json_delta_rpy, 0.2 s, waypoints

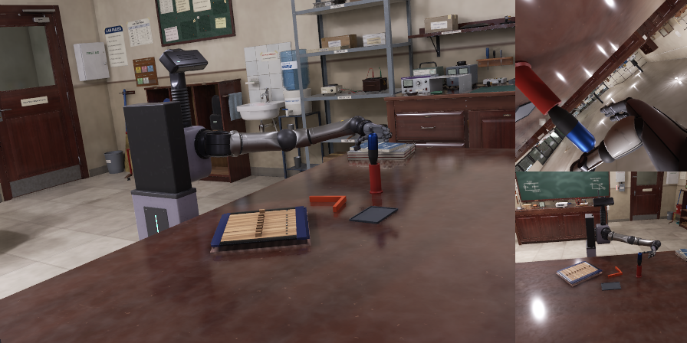R 326 -690 185, -96 -25 -11, 25 -97 -3, 81, tips 13 -11 103, 17 87 105, 3 90 105, -11 90 102. Base. Camera -1496 -1586 526, 76 61 -20, 60 -79 -11

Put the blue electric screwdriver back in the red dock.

{"done": true}
